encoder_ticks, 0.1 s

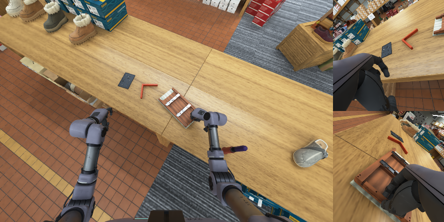R joints 7 3 83 34 -67 -56, 485 -201 793, 2 3 -100, 66 75 3, 3, tips 15 36 124, 21 56 126, 5 54 125, -12 43 56, -28 41 51. L joints -8 20 117 15 -70 10, 440 350 930, 0 0 -100, -100 0 0, 27, tips 16 -18 108, 23 -75 110, 5 -44 74, -11 -40 66, -27 -38 59. Torso joints 558. Base. Head 0 69. Camera 216 0 1645, 36 0 -93, 0 -100 0
2132,2078,2997,2434,1289,1414,3,15,36,124,21,56,126,5,54,125,-12,43,56,-28,41,51,1957,2279,3374,2221,1250,2156,27,16,-18,108,23,-75,110,5,-44,74,-11,-40,66,-27,-38,59,558,0,0,2048,2048,2830

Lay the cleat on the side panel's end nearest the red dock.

2133,2078,2992,2436,1292,1412,0,15,47,120,21,50,123,5,48,122,-12,43,56,-28,41,51,1957,2279,3374,2221,1250,2157,27,16,-18,108,23,-75,110,5,-44,74,-11,-40,66,-27,-38,59,558,0,0,2048,2048,2830
